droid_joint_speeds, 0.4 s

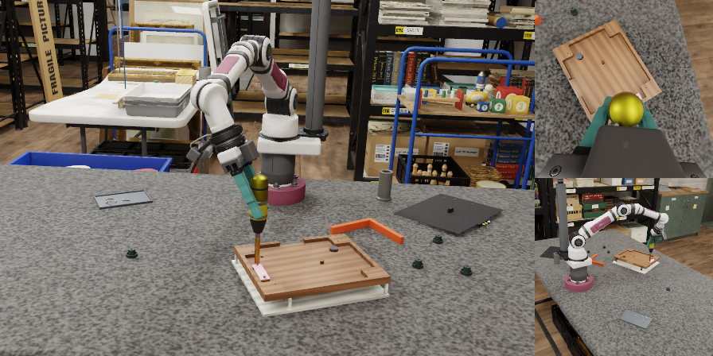R joints 14 52 57 3 88 -125, 536 -23 174, 11 44 -89, 97 -24 0, 37. Camera 1596 27 608, -94 -3 -33, -5 100 4

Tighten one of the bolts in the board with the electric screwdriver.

[0.00, 0.00, 0.00, 0.00, 0.00, 0.00, 0.99]
